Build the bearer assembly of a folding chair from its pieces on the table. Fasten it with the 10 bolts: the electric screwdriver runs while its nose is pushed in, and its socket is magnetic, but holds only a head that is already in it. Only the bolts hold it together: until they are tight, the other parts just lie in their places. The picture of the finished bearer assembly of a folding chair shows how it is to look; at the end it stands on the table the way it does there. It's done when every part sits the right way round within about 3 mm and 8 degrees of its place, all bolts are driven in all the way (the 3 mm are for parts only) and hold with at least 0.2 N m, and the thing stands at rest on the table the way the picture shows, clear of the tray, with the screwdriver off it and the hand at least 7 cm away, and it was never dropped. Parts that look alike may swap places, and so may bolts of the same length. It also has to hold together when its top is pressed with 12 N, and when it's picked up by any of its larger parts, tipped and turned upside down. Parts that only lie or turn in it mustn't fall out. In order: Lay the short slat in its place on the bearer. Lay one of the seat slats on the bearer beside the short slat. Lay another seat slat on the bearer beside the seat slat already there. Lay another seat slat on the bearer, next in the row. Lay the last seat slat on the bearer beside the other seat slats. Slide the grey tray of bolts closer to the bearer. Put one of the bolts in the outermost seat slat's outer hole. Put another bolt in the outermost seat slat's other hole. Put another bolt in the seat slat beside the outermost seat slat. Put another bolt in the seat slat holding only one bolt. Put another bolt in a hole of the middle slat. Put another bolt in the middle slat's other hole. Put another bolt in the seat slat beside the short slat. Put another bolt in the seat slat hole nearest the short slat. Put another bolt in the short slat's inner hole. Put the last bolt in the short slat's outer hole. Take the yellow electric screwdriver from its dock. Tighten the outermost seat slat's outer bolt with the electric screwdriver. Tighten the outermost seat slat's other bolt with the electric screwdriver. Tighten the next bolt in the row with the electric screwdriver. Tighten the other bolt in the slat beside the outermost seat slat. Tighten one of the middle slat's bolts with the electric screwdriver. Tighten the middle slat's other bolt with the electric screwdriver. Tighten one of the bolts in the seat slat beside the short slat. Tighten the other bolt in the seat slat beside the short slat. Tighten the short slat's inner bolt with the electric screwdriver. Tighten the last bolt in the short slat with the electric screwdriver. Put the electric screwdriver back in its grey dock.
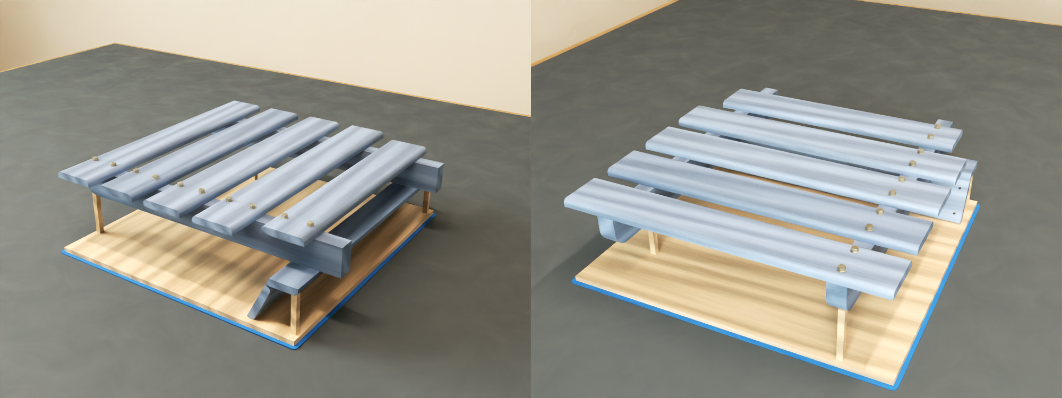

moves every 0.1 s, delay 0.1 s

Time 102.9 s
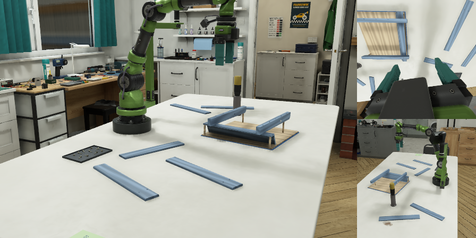C514 R541534578499600500455499411094e477486620

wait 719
R500499500
R500498500
R499494499500501500500
R498490498500503500500
R493486496500507500500
R485484493500513500500
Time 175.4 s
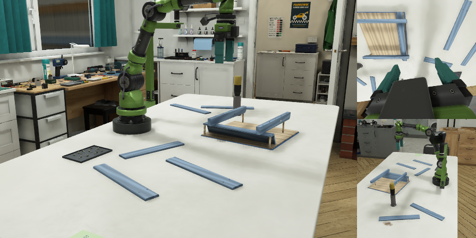C514 R540531578499600500452500412094e476486619

R477490490500518500468
R469502488500522500500
R464515488500525500500
R462525489500527500500
R461531489500527500500
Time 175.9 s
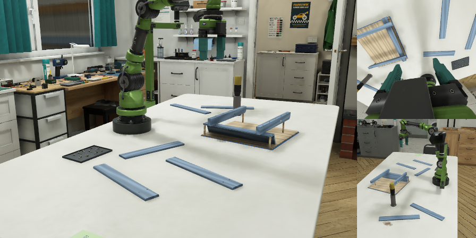C514 R525531572499600500423499437070e466482624

R461533490501527500500
R461534490500527501500
R460534490500526501500
R461535492500526500500
R465536494500527500500
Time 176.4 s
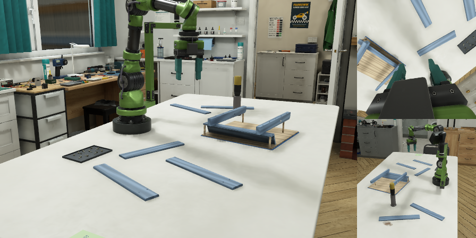C514 R504550567499600501402499481062e457480628

R470540496500527500500
R475543499500527500500
R478546500500527500500
R479548501500526500500
R479549502500526501500
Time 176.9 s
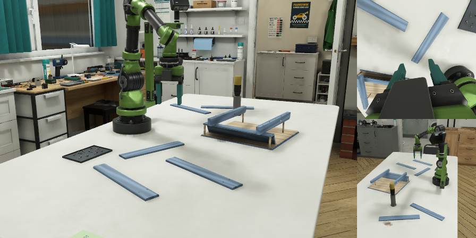C514 R490573566500600501405499531062e458480626

R479548501500527501500
R479546501500526500500
R478543501499525500500
R481538501499521500500
R486531500500516500500
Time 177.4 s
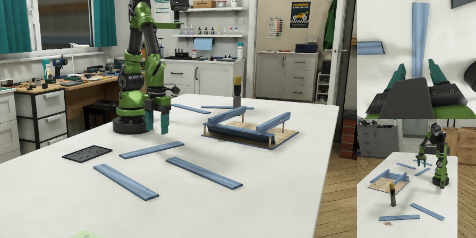C514 R479598567500600501430499571062e465484616

R492522500500511500500
R497513500500506500500
R500506500
hold
hold
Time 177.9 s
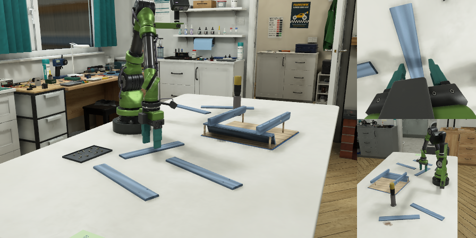C514 R476607567500600502441499580062e468486611

R500500500
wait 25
R500501500
R501505500
R501509500
R501509500
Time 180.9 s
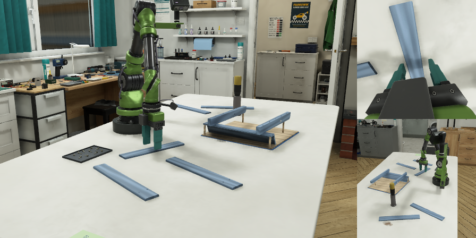C514 R476609567500600502440499580062e469487609

R501507499
R500505499
R500503500
hold
hold
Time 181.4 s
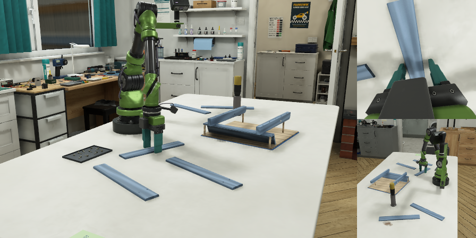C514 R476611567500600501440499580062e469488608

R500501500500500500460
R500501500500500500460
R500501500500500500460
hold
R500501501501500500471
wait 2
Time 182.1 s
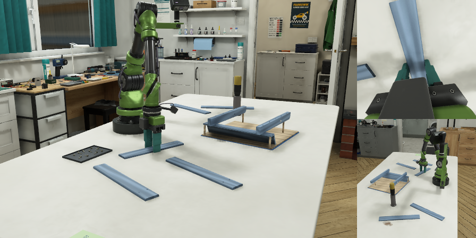C514 R476611567500600501440500580043e469488608

hold
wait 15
R500499501
R500497501
R503493500500498500500
R507487499499495500500
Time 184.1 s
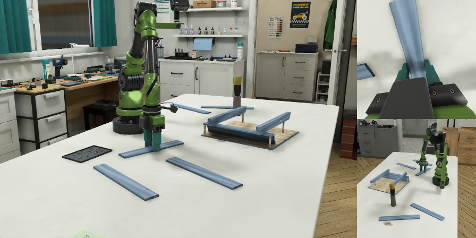C514 R477609567500600502439499580043e469487609

R516480499500489500500
R526474500500484500500
R535471501500479500500
R540470502500475500500
R543471503500472500500
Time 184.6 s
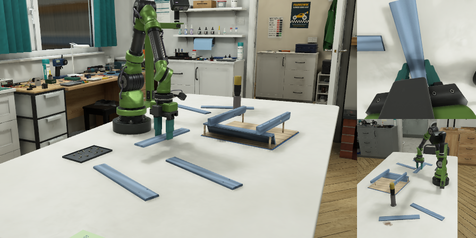C514 R491596567499600501417499556043e468484617

R544472504500472500500
R545474507500473500500
R545477511500473500500
R545481513500472500500
R546484514501472500500
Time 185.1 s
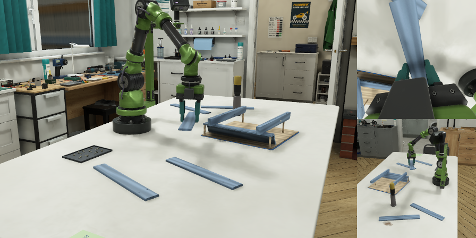C514 R515583572498600500400498507043e471484620

R547487516501472499500
R547489517500473499500
R546494519500473500500
R545501521500472500500
R543507525500472499500
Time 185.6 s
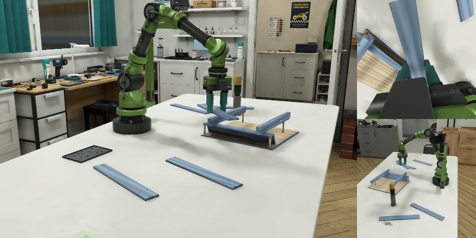C514 R540578581498600501410498457043e481489618

R540511528500473499500
R536514527500476500500
R531516522500479500500
R522514515500485499500
R513510509500491499500
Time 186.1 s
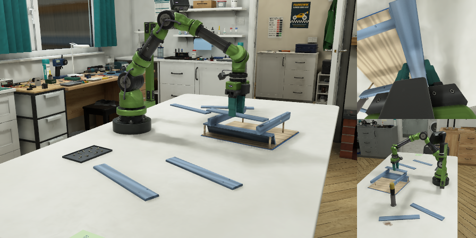C514 R558586593498600500435499424043e492495617

R506507504500495499500
R502504501500498500500
R500502500
hold
hold
hold
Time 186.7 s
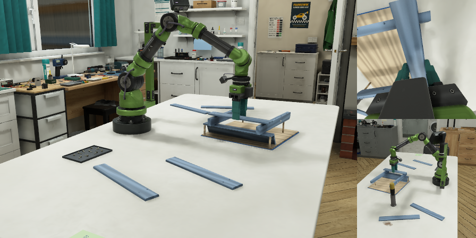C514 R559588594498600500438499421043e494497617

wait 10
R500501501
R500503503501500499500
R500503503
R500502502
R500502501
hold
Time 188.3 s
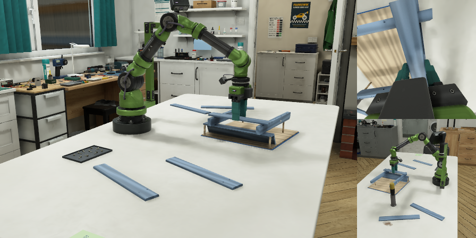C514 R559589595499600501438500421043e494496617

R500501500
R500501499
hold
R500501500
R500501501
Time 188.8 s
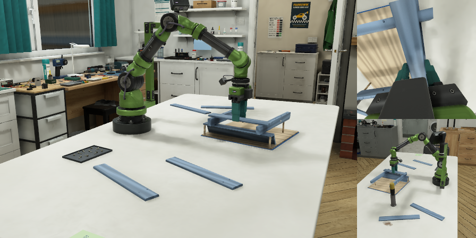C514 R559590595499600501438500421043e494497617

R500501502
R500501501
R500502501
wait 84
R500501501500500500515
R500501501500500500506
hold
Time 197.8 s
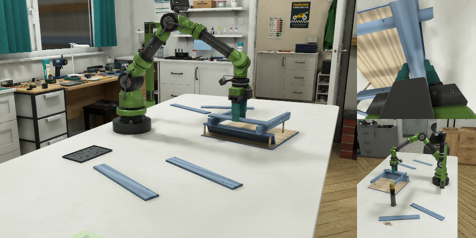C514 R559590595499600501438500421048e494497617

hold
hold
R500497499
R499494498
R499490497
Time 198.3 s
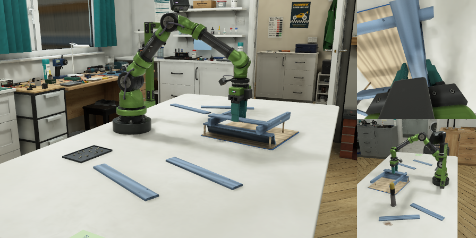C514 R559589595499600501438500421049e493496617

R496487493500500500513
R492484486500501500500
R489483476500502500500
R485484466500503500500
R482486460500503501500
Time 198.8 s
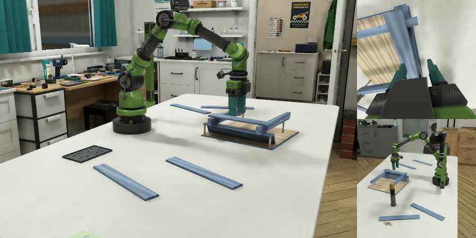C514 R554581585500600501436500423062e489494615

R480488457500503501500
R478492456500503500500
R476499456500503500500
R475505455500503500500
R476509454500503500500
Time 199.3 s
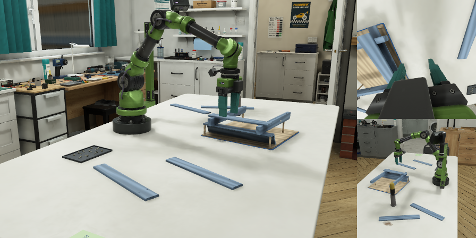C514 R542578562499600501432500426062e485495607

R475510454499504500500
R474511454499504500500
R475515455500503500500
R477521456500503501500
R479525457499503501500
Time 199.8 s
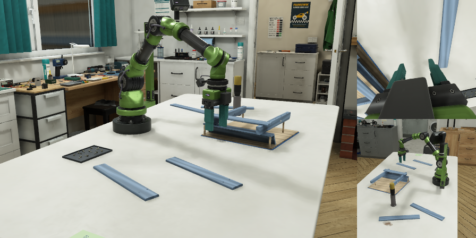C514 R528586538499600501428500431062e484502594

R480527459499503500500
R480528462500503500500
R482529464500503500500
R485527469499503500500
R489523477
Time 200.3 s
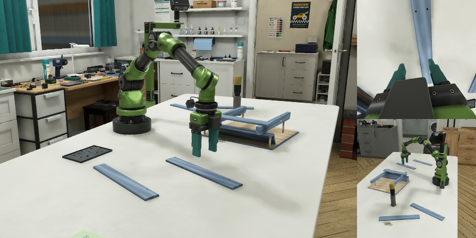C514 R518601518498600501424500435062e483517580

R494517485499501500500
R497510491
R499505496
hold
hold
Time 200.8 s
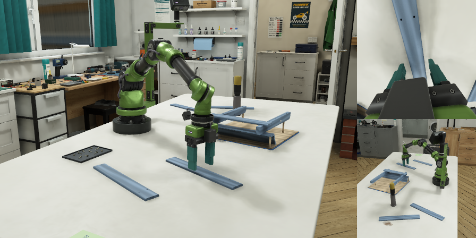C514 R516606513498600501423499436062e483521577

R501500500
hold
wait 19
R500502500
R501507500
R501510500
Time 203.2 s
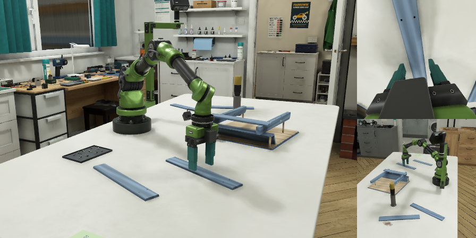C514 R516607513498600500423499436062e483522577

R501509499
R501507499
R501505499
R501503500
hold
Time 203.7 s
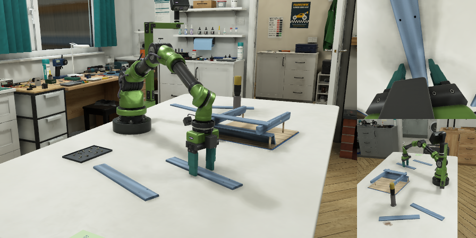C514 R517611513498600501423499436062e484524576

R500502500500501500500
R500502500500501500460
R500502500500500500460
R500501500500500500460
R499501500500500500462
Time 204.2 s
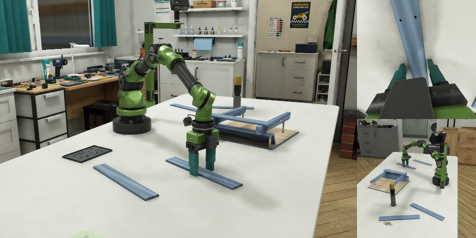C514 R517611513499600501423500436044e484524576

hold
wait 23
R500500500
R500498500
R501493502500503501500
R503488504500506500500
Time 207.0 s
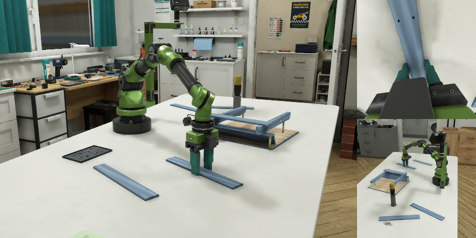C514 R517610513498600501422499437043e484523576

R506483510500512500500e499485508
R509479517500518500500
R512476524500524500500
R515477529500528500500
R516478531500529500500
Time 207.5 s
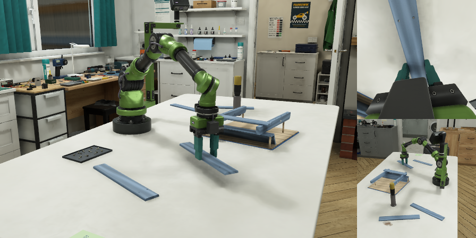C514 R523599524499600500405499469043e486513585

R517478532501530500500
R516478533501531500500
R514479534500531500500
R515481534500530500500
R517484534501530500500
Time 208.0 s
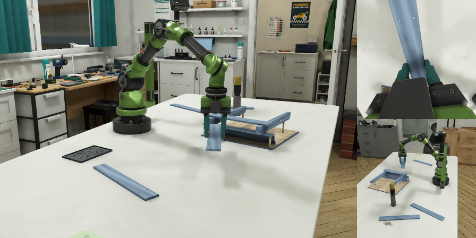C514 R531588541500600500403499525043e489502600

R518486534501531500500
R519487534500531500500
R519488535500531500500
R519489536500531501500
R520490536501530500500
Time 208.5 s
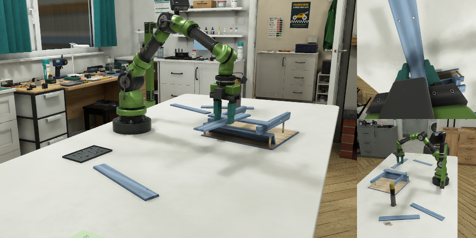C514 R542581559499600500432499574043e492497613

R521491535501530500500
R519492535500531500500
R519492535500531500500
R519496536500530500500
R521500537500530500500
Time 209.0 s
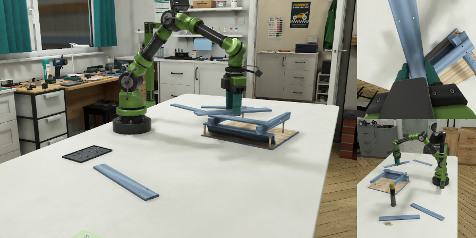C514 R553577578500600500483500598043e495495625

R520506537500531500500
R519509537500531500500
R518511536500530500500
R519512534500530500500
R517513530500527500500
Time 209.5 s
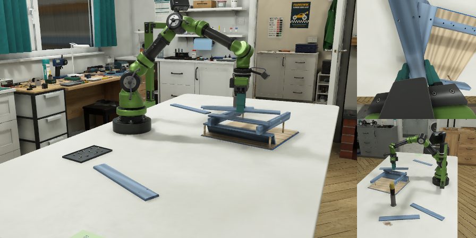C514 R563582597500600500538500592043e501499636

R514513526500523500500
R510511519500516499500
R506509512500509499500
R503506506500504500500e505505507
R502504502
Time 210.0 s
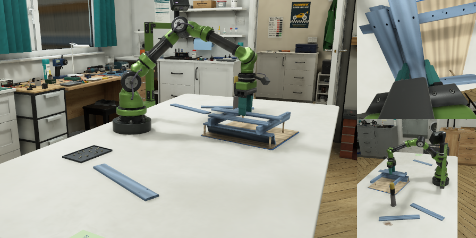C514 R568587606500600499561501579043e505502643

R501502500
hold
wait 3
R500499500500501500500
hold
R500500500
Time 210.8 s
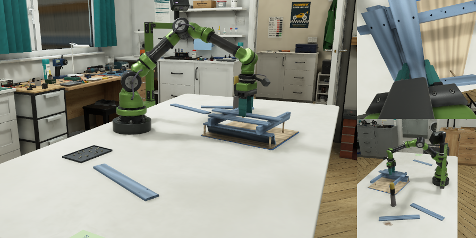C514 R568588606500600499562501579043e505503643

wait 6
R500501500
R501503501500500499500
R501504502
R500503502
R500503501
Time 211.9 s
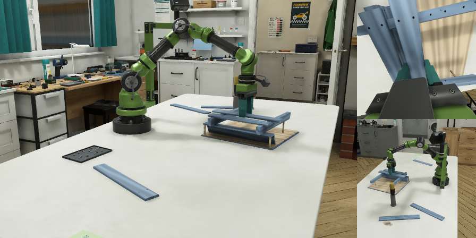C514 R568589606501600499562500579043e505503643

R500503500
R500502499
R500502499
R501502500
hold
